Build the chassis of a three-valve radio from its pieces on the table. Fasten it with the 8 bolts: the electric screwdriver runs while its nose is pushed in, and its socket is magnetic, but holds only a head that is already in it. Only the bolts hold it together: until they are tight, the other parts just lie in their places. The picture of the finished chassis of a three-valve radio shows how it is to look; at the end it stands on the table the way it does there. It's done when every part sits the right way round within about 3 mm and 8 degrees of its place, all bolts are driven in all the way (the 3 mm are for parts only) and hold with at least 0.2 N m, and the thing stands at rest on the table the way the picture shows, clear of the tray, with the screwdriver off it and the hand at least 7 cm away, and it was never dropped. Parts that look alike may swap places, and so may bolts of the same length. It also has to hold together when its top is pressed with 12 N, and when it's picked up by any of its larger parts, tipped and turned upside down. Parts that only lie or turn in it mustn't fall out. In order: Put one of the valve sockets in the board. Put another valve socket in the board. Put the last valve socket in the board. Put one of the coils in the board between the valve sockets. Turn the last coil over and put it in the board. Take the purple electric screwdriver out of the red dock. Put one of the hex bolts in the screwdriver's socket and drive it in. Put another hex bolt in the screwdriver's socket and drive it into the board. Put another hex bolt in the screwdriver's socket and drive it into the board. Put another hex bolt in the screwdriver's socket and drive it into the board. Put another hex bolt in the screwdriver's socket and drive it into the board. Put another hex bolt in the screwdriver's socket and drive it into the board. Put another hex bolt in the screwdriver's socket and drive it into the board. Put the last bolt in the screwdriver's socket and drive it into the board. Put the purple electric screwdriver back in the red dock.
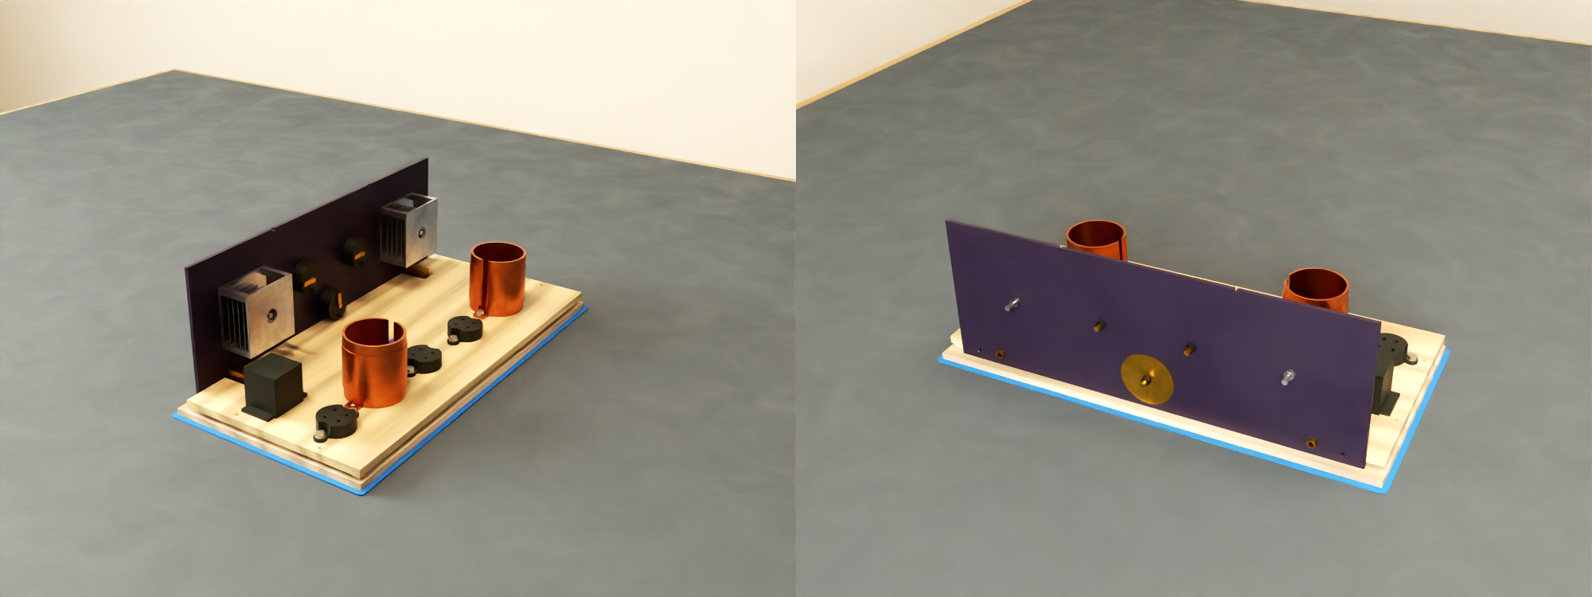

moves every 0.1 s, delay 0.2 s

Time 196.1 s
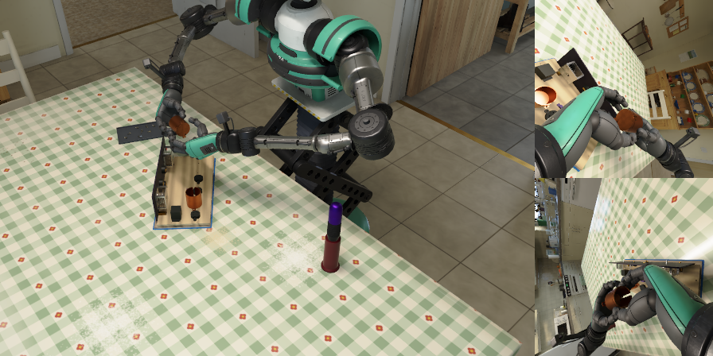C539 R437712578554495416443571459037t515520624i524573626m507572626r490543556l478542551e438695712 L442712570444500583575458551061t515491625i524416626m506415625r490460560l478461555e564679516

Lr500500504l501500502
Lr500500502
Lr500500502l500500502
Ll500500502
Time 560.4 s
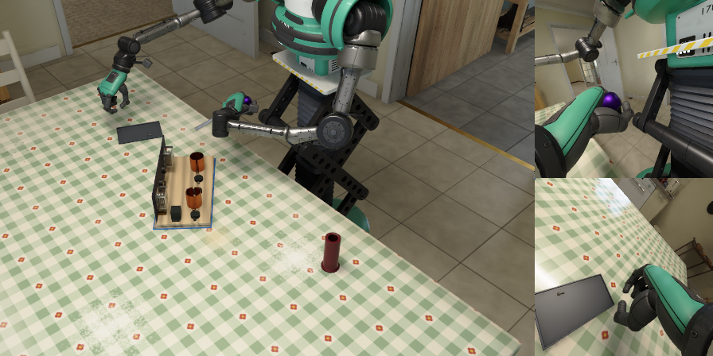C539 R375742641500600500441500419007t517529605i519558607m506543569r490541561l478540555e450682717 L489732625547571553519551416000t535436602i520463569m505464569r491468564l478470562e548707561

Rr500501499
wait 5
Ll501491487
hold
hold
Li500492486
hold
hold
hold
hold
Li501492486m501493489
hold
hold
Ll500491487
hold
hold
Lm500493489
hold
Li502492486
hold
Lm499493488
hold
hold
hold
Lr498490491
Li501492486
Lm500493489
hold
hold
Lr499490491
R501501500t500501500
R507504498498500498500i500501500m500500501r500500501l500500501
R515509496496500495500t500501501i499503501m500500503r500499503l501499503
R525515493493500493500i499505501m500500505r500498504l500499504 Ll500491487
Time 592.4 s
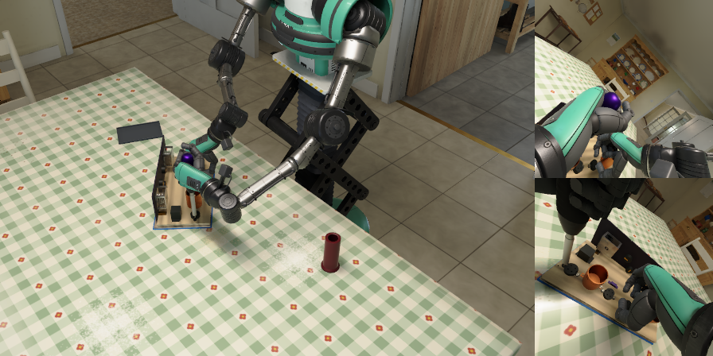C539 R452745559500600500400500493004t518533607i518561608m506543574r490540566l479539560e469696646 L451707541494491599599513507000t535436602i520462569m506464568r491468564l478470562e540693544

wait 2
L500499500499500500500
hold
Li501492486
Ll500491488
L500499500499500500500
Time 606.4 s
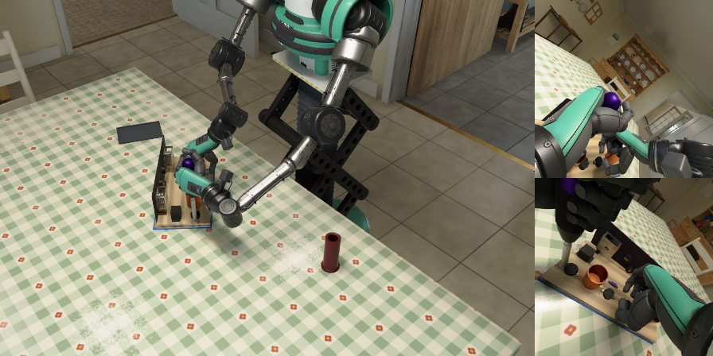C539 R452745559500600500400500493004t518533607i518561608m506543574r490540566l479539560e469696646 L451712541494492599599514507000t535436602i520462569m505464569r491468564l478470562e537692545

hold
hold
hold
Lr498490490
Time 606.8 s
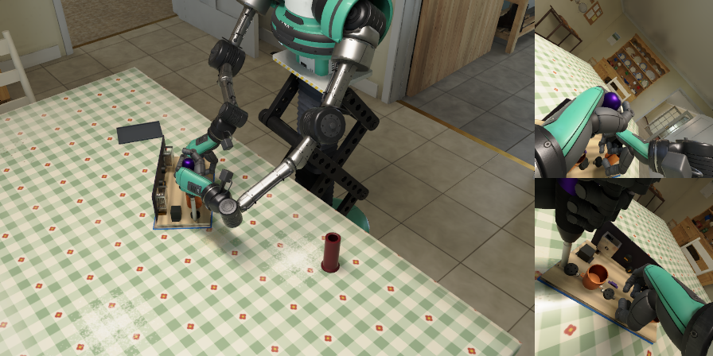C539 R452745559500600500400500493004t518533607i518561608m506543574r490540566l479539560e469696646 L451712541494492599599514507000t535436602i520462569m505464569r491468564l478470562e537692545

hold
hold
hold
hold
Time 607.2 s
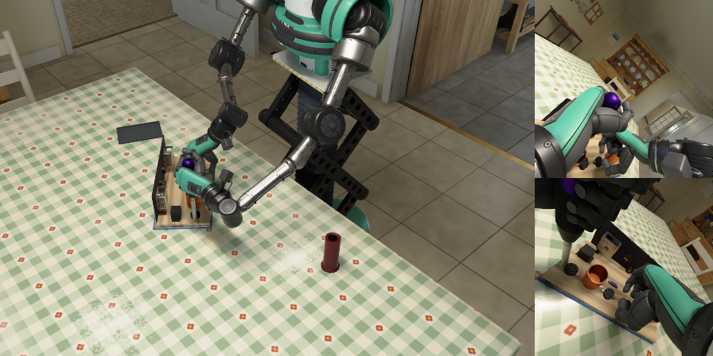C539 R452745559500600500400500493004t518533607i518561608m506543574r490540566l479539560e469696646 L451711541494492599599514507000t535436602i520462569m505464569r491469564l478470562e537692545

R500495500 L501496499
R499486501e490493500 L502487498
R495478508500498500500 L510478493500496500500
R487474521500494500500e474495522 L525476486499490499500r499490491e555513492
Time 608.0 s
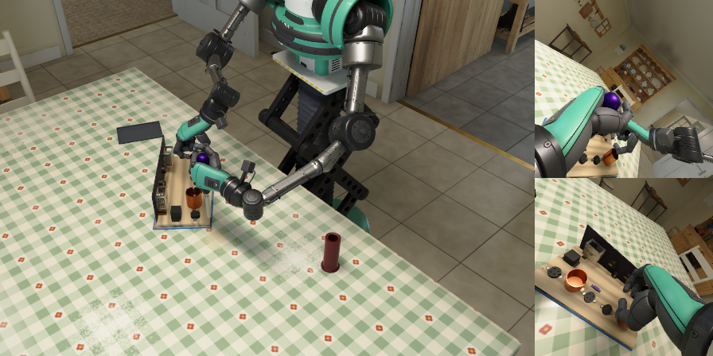C539 R445732570499600499402499481004t518533607i518561608m506543574r490540566l479539560e456694660 L464701533477492597596513524000t535436602i520462569m505464568r491468564l478470562e563697543

R471483543500487499500 L543485477500484501500
R471483542500487499500 L544485476500484501500e546500517
R471483542500488500500 L544485476500484500500
R470483543500488500500 L543486477500484500500e533504526
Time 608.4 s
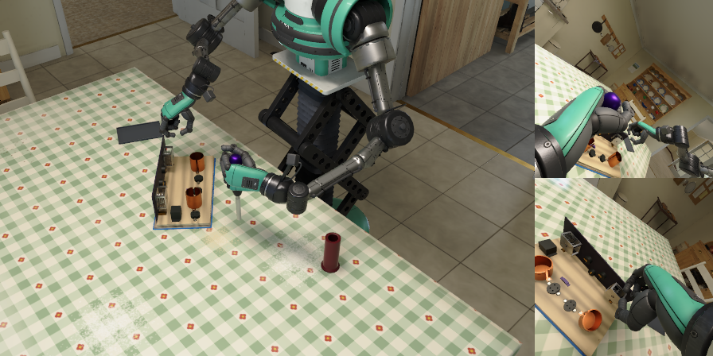C539 R432726588500600499407500463004t518533607i518561608m506543574r490540566l479539560e447690682 L481696523454492588588513547000t535436602i520462569m505464568r491468564l478470562e586696548

R470483543500487500500 L543486477500484501500
R470483543500487500500 L543486476500484501500
R471484542500487500500 L543485476500485501500
R471483542500488499500 L543485476500485501500
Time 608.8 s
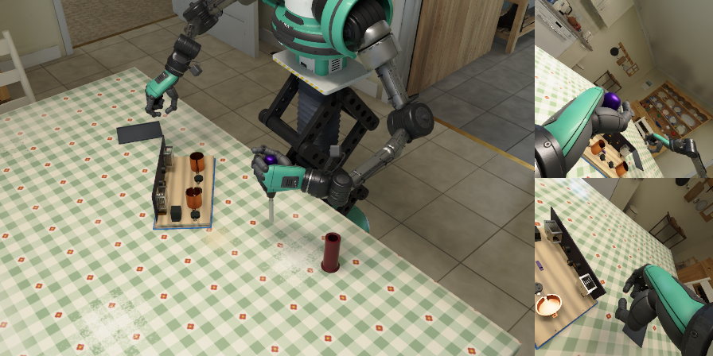C539 R419719605499600499416499446004t518533607i518561608m506543574r490540566l479539560e443681705 L499690512434492575574513566000t535436602i520462569m505464568r491468564l478470562e600696558

R471483542500488499500 L543486477500484500500
R471483543500487500500 L542486477500484500500
R471483543500487500500 L540488478500485501500e515496519
R471483542500488500500 L537489480500487501500
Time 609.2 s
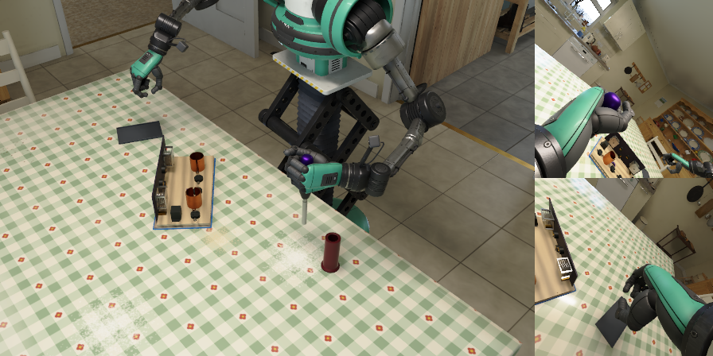C539 R407712623500600500427500431004t518533607i518561608m506543574r490540566l479539560e445667723 L516684502419493558557513581000t535436602i520462569m505464568r491468564l478470562e609695568

R471484541500488500500 L528496484500490500500
R471485541500488500500 L515510491501494500500
R474486537500489499500 L505519496
R480489529500491499500 L501518499r499490492
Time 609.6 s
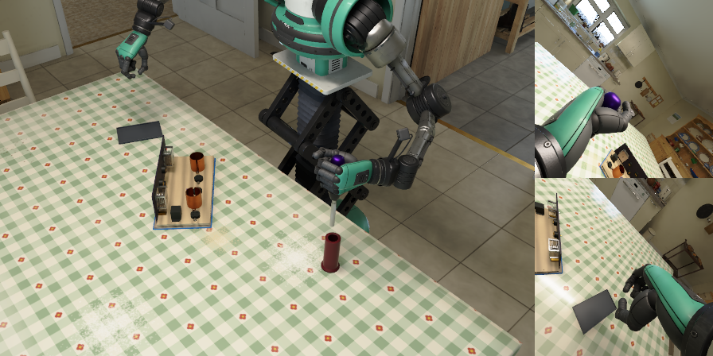C539 R394705640499600500441499420004t518533607i518561608m506543574r490540566l479539560e450653734 L528683495411492545544513589000t535436602i520462569m505464568r491468564l478470562e612694573

R487493518500494500500 L500512500
R494497508 Ll501491487
hold
hold
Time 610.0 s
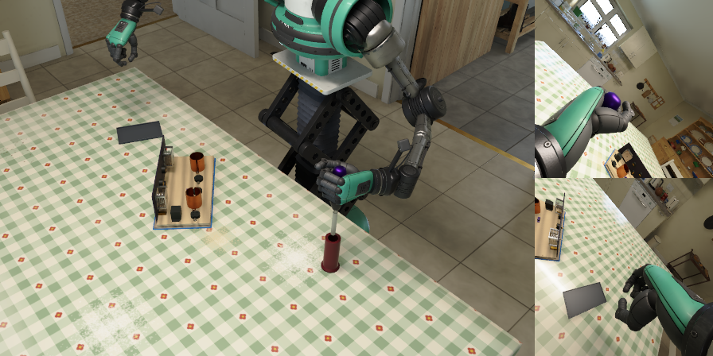C539 R388702648500600500448500414004t518533607i518561608m506543574r490540566l479539560e451649736 L528688495411491545543513589000t535436602i520462569m505464568r491468564l478470562e610696574

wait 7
Lr499490491l500491487
hold
hold
hold
hold
hold
hold
L500501501
L499503500
L499505500
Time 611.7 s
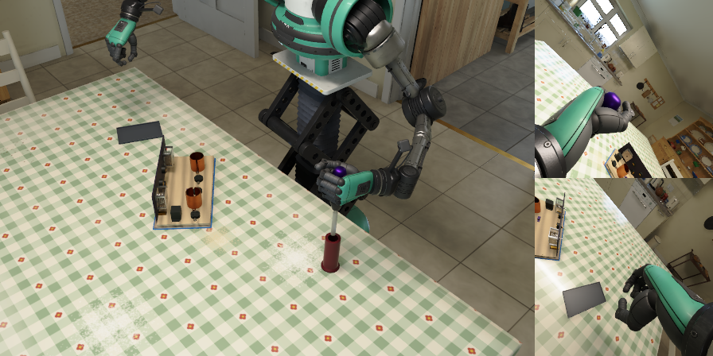C539 R388702648500600500448500415004t518533607i518561608m506543574r490540566l479539560e451649736 L528688495411491545543513589000t535436602i520462569m505464568r491468564l478470562e610696574

L500505500499500499500
L500505501
L500505501
L500505500
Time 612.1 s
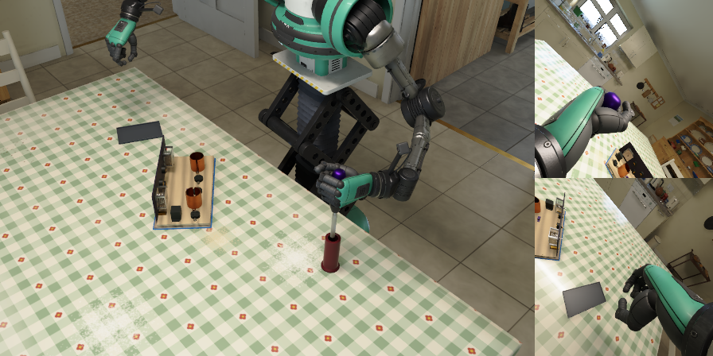C539 R388702648500600500448500415004t518533607i518561608m506543574r490540566l479539560e451649736 L528690495411492545544513589000t535436602i520462569m505464568r491468564l478470562e609697574

L500505500
L500504500
L500504500
L500503500
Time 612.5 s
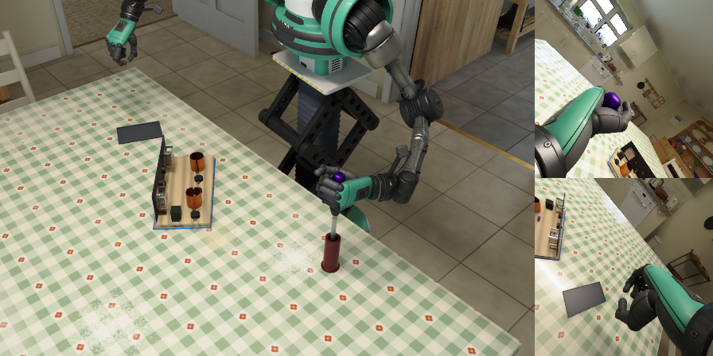C539 R388702648500600500448500415004t518533607i518561608m506543574r490540566l479539560e451649736 L528693495411492545543513589000t535436602i520462569m505464568r491468564l478470562e608698574

hold
hold
hold
hold
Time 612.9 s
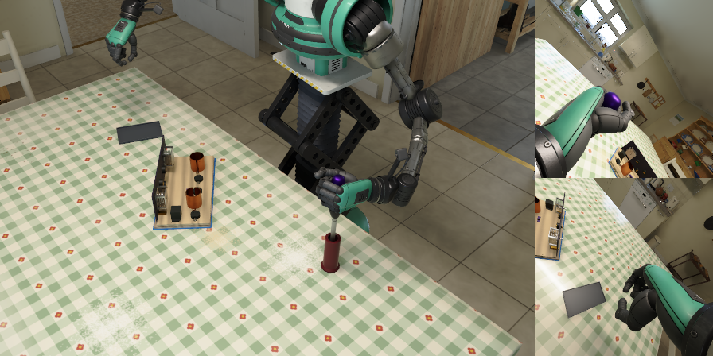C539 R388702648500600500448500415004t518533607i518561608m506543574r490540566l479539560e451649736 L528694495411492545544513589000t535436602i520462569m505464568r491468564l478470562e607698574

L500503500e502498500
L500511500
L500518500
L500521501
L500522501
L500522501
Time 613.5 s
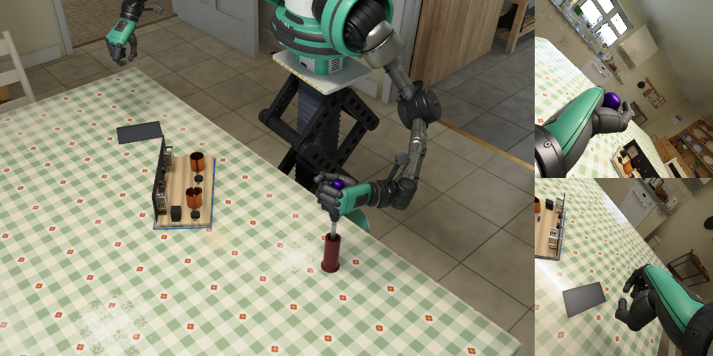C539 R388702648500600500448500415004t518533607i518561608m506543574r490540566l479539560e451649736 L528700495411492545544513589000t535436602i520462569m505464568r491468564l478470562e606699574

L500519500
L500514500
L500510500
hold
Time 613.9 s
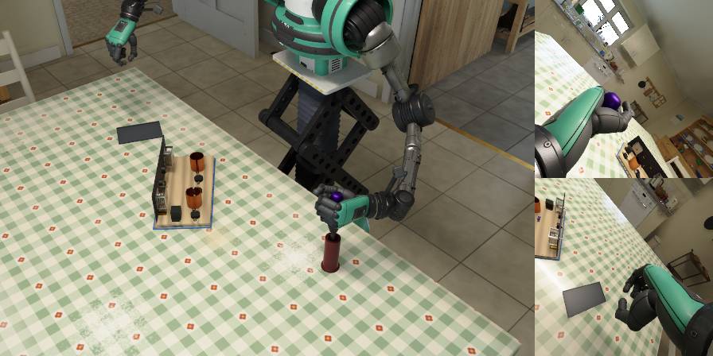C539 R388702648500600500448500415004t518533607i518561608m506543574r490540566l479539560e451649736 L528708495411492545543513589000t535436602i520462568m505464568r491468564l478470562e602702574

hold
hold
hold
hold
hold
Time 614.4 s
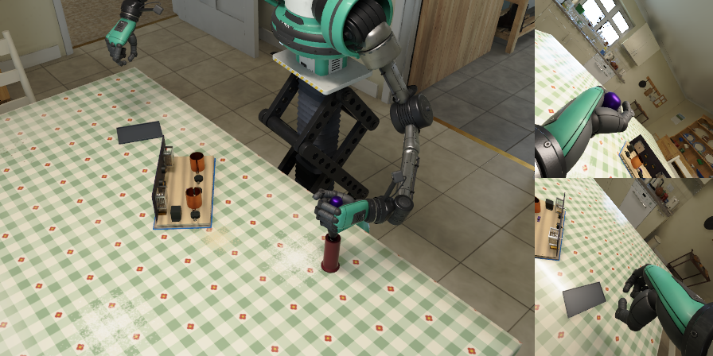C539 R388702648500600500448500415004t518533607i518561608m506543574r490540566l479539560e451649736 L528710495411492545544513589000t535436602i520462568m505464568r491468564l478470562e602702574

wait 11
L500501500e503498499
L500503500
L500504500
L500504500
L500505500r498490492
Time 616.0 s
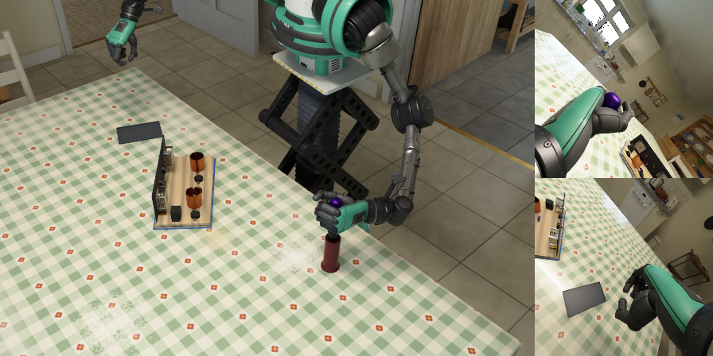C539 R388702648500600500448500415004t518533607i518561608m506543574r490540566l479539560e451649736 L528711495411492545544513589000t535436602i520462568m505464568r491468564l478470562e602702573

R500500501 L500505500
L500504500
L500504501m500494488l499491488
L500505501r499490491
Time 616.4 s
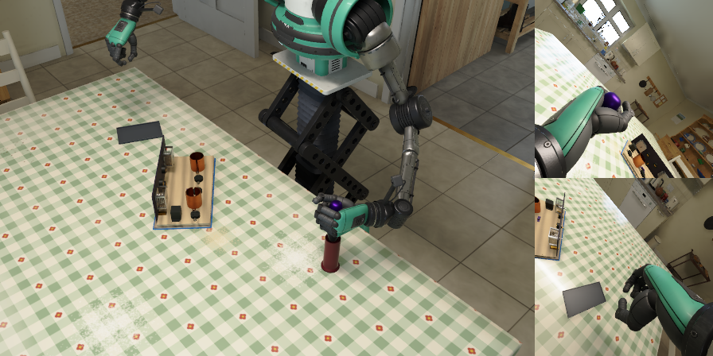C539 R388702649500600500448500415004t518533607i518561608m506543574r490540566l479539560e451649736 L528714495411492545543513589000t535436602i520462569m505464568r490468564l478470562e601702573

L500499500
L500497501l500491487
L500498501m500493489
hold
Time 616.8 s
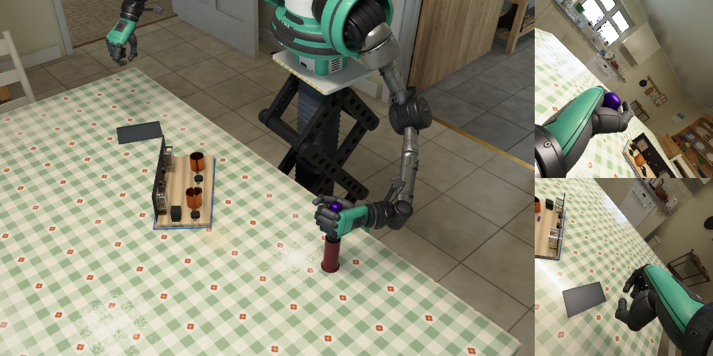C539 R388702649500600500448500415004t518533607i518561608m506543574r490540566l479539560e452649736 L528714495411492545544513589000t535436602i520462568m505464568r491468564l478470562e601702573

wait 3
Lt499500501i500499499m500498498r500497497l500495494
Lt499511511i500504518m500499509r500498501l500495496
Lt496537523i501485547m499485538r499495525l500498508
Lt489556521i502449555m499455552r496466552l498487533
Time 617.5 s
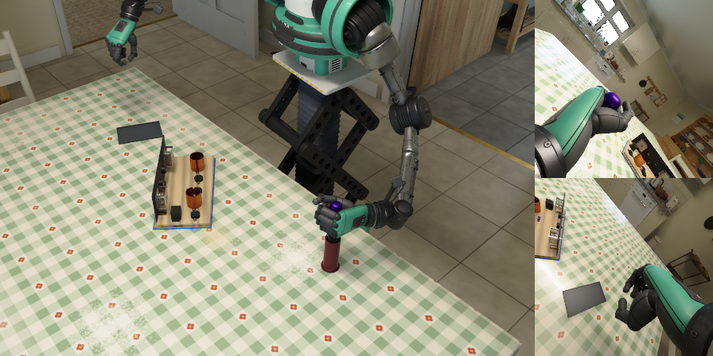C539 R388702649500600500448500415004t518533607i518561608m506543574r490540566l479539560e451649736 L528714495411492545544513589000t535437603i520463570m505464570r491468565l478470563e601702573

Lt483556511i503436539m498434544r494435553l495453544
Lt487539501i500452511m499445520r498437531l493434530
Lt489524496i499477497m500477503r500460506l496444507
Li499489497m500489499r502485498
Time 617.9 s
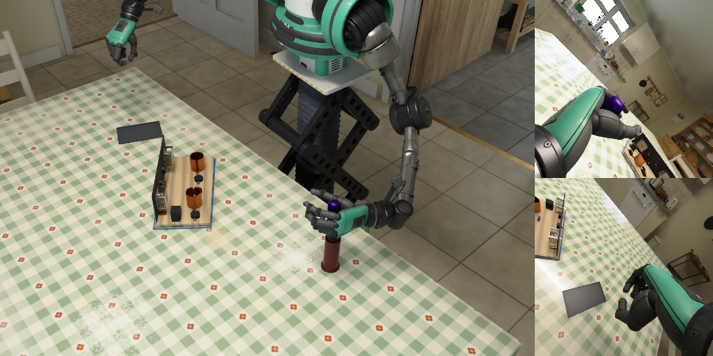C539 R388702649500600500448500415004t518533607i518561608m506543574r490540566l479539560e452649736 L528714495411492545544513589069t523495627i522410628m504413626r486424623l472443607e601702573

Lr500490498l502490496
L502500500t499503499r500493499l501495497
L510500496l501495497
L521501490
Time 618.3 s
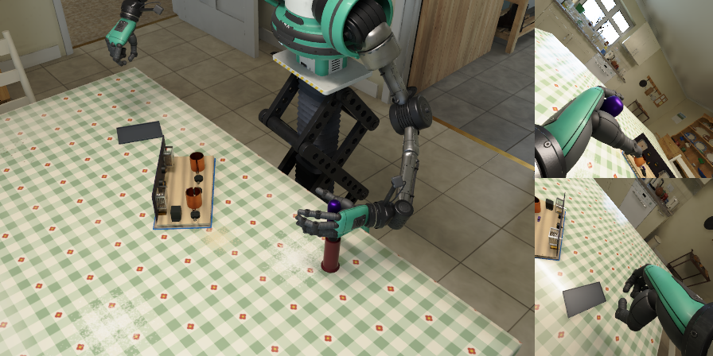C539 R388702649500600500448500415004t518533607i518561608m506543574r490540566l479539560e452649736 L528714495411492545544513589096t515511623i521395624m504394625r487396622l471399604e601702573

L534502483l500497498
L542501478e499494483
L545495476
L541490478
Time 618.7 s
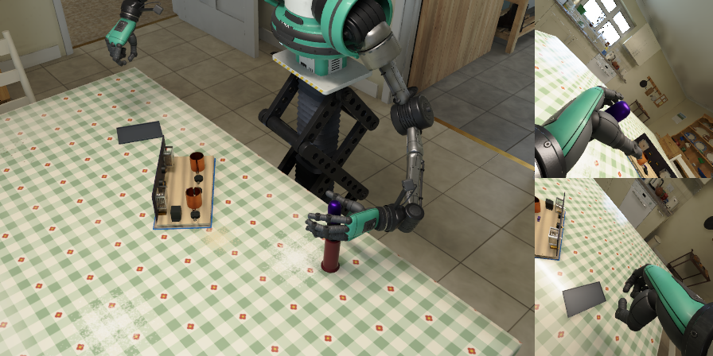C539 R388702649500600500448500415004t518533607i518561608m506543574r490540566l479539560e452649736 L539715490411492545544513589096t515512623i521394624m504393625r487393622l473398604e602700568

L532487483
L522489489
L510494495
hold
